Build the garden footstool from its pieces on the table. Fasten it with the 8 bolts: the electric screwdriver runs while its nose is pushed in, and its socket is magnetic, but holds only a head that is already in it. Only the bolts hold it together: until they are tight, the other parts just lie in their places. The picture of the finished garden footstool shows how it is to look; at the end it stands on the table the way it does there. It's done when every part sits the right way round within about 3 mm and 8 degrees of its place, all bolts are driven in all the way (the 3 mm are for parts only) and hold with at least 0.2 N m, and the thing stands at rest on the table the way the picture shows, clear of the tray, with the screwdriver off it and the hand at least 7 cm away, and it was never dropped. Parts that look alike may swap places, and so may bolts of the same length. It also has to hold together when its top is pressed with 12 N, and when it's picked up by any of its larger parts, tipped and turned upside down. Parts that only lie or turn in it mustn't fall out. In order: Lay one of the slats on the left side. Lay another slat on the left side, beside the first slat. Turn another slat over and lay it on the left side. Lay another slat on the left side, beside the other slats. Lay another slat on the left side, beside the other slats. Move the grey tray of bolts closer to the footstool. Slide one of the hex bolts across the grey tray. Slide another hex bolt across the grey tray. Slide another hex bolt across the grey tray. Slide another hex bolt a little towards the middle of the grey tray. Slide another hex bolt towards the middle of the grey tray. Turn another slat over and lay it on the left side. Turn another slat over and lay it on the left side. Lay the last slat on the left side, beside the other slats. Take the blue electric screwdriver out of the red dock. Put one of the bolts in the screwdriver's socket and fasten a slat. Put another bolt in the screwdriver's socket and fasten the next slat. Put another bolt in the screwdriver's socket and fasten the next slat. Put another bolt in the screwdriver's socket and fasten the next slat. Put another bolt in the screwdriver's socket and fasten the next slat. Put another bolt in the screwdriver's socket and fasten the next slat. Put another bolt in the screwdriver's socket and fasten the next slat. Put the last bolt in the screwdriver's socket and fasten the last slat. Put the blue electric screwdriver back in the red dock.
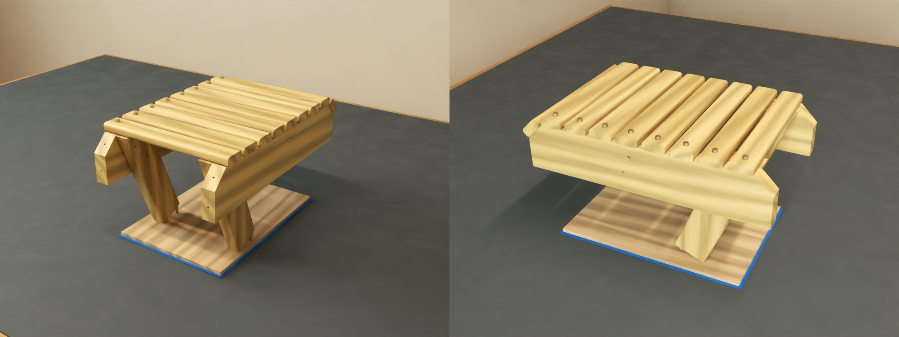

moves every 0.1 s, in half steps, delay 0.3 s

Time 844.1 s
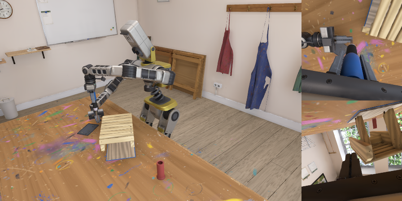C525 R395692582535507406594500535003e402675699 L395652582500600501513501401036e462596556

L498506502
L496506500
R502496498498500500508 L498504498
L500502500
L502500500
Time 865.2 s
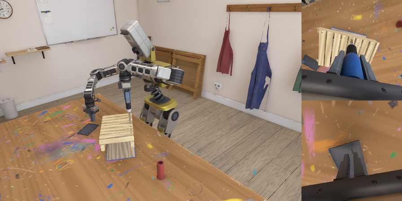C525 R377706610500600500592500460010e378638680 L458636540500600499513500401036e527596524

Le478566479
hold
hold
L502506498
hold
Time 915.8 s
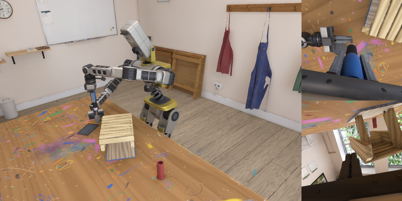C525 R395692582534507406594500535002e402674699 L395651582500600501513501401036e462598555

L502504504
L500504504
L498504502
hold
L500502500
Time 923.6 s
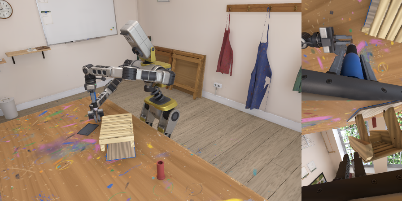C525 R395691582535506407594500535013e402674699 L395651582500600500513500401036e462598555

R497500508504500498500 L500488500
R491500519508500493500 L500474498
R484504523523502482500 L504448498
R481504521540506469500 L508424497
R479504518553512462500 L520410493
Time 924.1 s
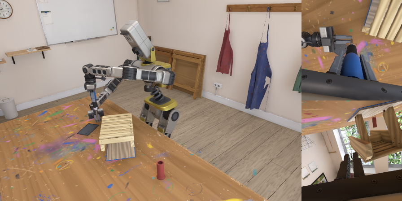C525 R394691583534508406594498534008e402674700 L395650582500600500513500401036e462598555

R479508514559516458500 L529406486
R479508510561522456500 L547414481
R478510508561528458500 L562424476
R478510506561532460500 L576436471
R478510506561536462500 L584448466
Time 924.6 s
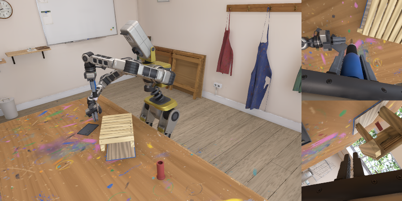C525 R389693587532536412589458516008e390658704 L400629580500600500513500401036e465589556

R478510506560542464500 L588462464
R478510506558546468500e477440454 L592472461e583480452
R480510505556550472500 L595484461e593478457
R480510505554552476500 L597494459
R480510505553556480500 L595508459
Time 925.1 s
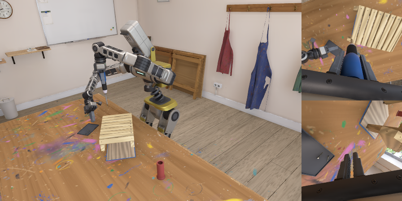C525 R383695589525569432566436459008e380639696 L421615571499600500513500401036e482582544

R480510503553558484500 L593520459
R480512503551560488500 L586534466e586526464
R480512505548562493500 L576544471
R480512505544562499500 L555550480
R482514505540560503500 L531550488
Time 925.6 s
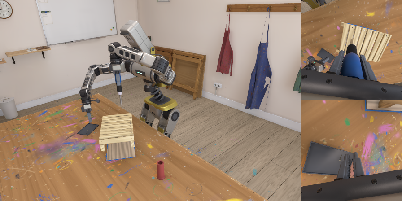C525 R378698590514592463521461410008e376627681 L446617561499600500513500401036e506582532

R484520503534552506500 L514538493
R488524503527542506500 L504524498
R494522500516526503500 L500512500
R496520500506512502500
R498514500
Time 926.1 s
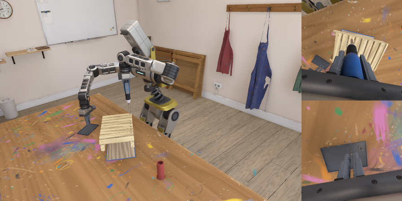C525 R373702591501600495471496405008e378623663 L456629556499600500513500401036e520590526

hold
hold
hold
hold
hold
hold
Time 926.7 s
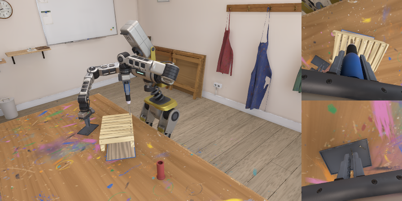C525 R372706591500600500462500407008e379625659 L456630556500600500513500401036e520590526

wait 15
L500500500
L500502498
L500504498
L498506498
L498506500
hold
L500502500
L500502500
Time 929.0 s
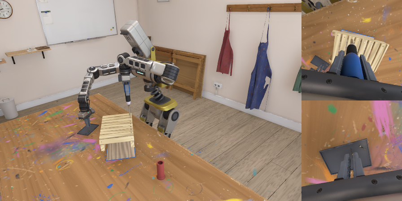C525 R372706591500600500463500407008e379625659 L456631556500600500513500401036e520591526

L500504500
L500504500
L500506500
hold
R500500500502500500500
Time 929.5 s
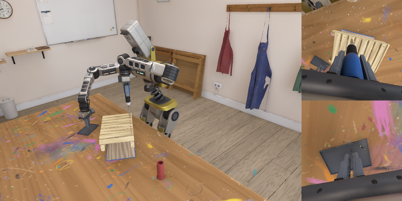C525 R372706591500600500463500407008e379625659 L456632556500600500513500401036e520591525

hold
hold
hold
L500502500
L500498500
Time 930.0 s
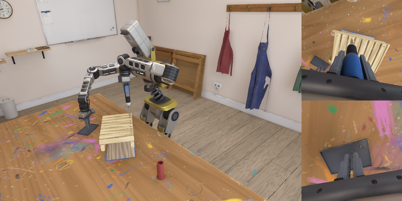C525 R372706592500600500463500407008e379625658 L456632556500600500513500401036e520591525

L502492500
L502488500
L500482500
L500484502
L500490500
hold
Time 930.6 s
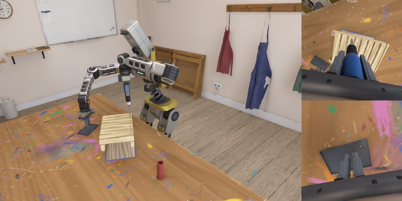C525 R372706591500600500463500407008e379625658 L456631556500600500513500401036e520591526

hold
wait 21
L498502502
L498506502
L498508502
L500506500
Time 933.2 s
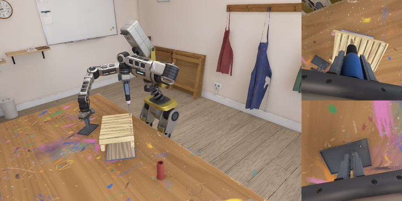C525 R372706591500600500463500407008e379625658 L456629556500600500513500401036e520590526

L500504500
L500502500
L500502500
L500504500
L500504500
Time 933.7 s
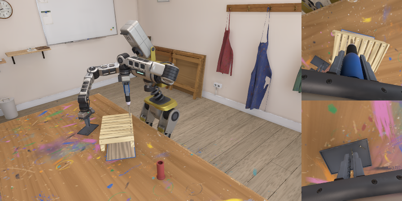C525 R372706591500600500463500407008e379625658 L456632556500600500513500401036e519591526

L500504500
hold
hold
hold
hold
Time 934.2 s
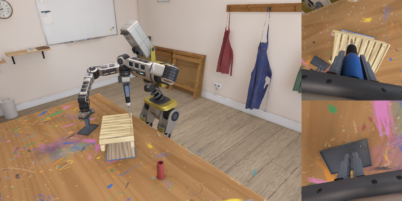C525 R372706591500600500463500407008e379625658 L456633556500600500513500401036e519592525

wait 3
L500502500
L500504500
L500504498
L500502500
L500504500
hold
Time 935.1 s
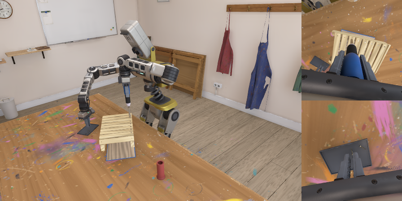C525 R372706591500600500463500407008e379625658 L456634556500600500513500401036e519592525

L500502500
L500504500
L500504500
L500502500
L500504498
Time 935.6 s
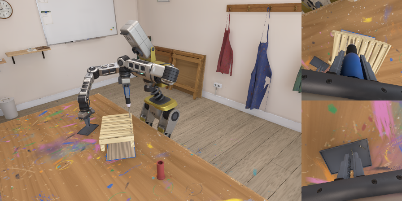C525 R372706591500600500463500407008e379625658 L456635556500600500513500401036e519593525

L500506498
hold
L500506500
hold
hold
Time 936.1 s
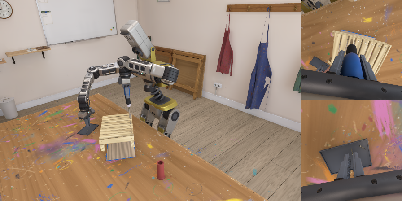C525 R372706592500600500463500407008e379625658 L456636556500600500513500401036e520593525

hold
hold
hold
hold
L500504498e475562480
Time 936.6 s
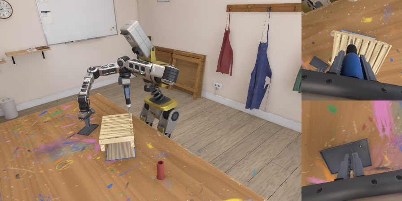C525 R372706592500600500463500407008e379625658 L456636556500600500513500401036e519593525

L500506498
hold
hold
hold
L500508498
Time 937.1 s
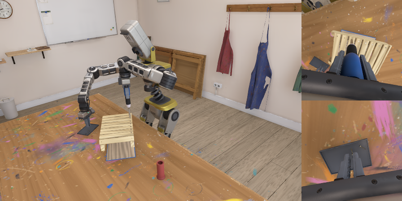C525 R372706591500600500463500407008e379625658 L456636556500600501513501401036e516601522

hold
hold
hold
hold
L500508500
